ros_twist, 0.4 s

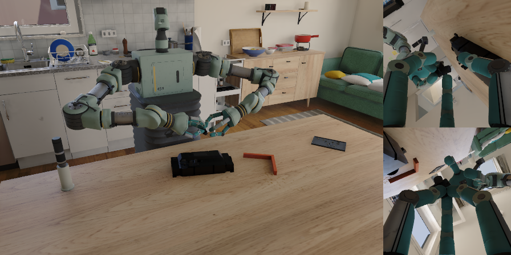R 408 39 137, -1 92 -38, -51 32 80, 3, tips 0 -10 145, 8 4 145, -8 4 145. L 389 94 112, 0 -92 -39, 0 39 -92, 39, tips 0 28 147, 23 -14 147, -24 -13 147. Base. Camera 1377 -441 625, -83 37 -41, 41 91 -1

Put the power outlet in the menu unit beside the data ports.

right_twist: {linear: {x: -0.001, y: 0.001, z: 0.000}, angular: {x: 0.00, y: 0.00, z: 0.00}}
right_gripper: {position: 0.000}
right_thumb: {thumb_x: 0.000, thumb_y: 0.000, thumb_z: 0.000}
right_index: {index_x: 0.000, index_y: 0.000, index_z: 0.000}
right_middle: {middle_x: 0.000, middle_y: 0.000, middle_z: 0.000}
left_twist: {linear: {x: -0.024, y: 0.026, z: 0.012}, angular: {x: 0.00, y: 0.00, z: 0.00}}
left_gripper: {position: 0.066}
left_thumb: {thumb_x: 0.000, thumb_y: 0.032, thumb_z: 0.000}
left_index: {index_x: 0.030, index_y: -0.020, index_z: 0.000}
left_middle: {middle_x: -0.029, middle_y: -0.017, middle_z: 0.000}
cmd_vel: {linear: {x: 0.000, y: 0.000}, angular: {z: 0.000}}
